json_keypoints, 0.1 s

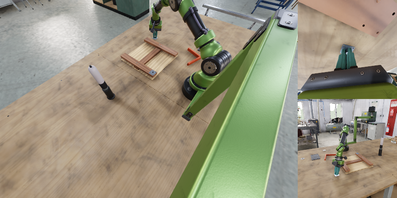R 523 -291 18, 15 -24 -96, 85 53 0, 7. Camera 19 449 527, 29 -37 -88, -79 -61 0
{"arm": {"points": [505.9, -262.0, 133.6, 512.1, -297.6, 18.4, 534.6, -283.4, 18.3]}}

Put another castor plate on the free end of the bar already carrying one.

{"arm": {"points": [505.9, -261.9, 136.1, 514.9, -295.8, 20.9, 531.8, -285.2, 20.8]}}
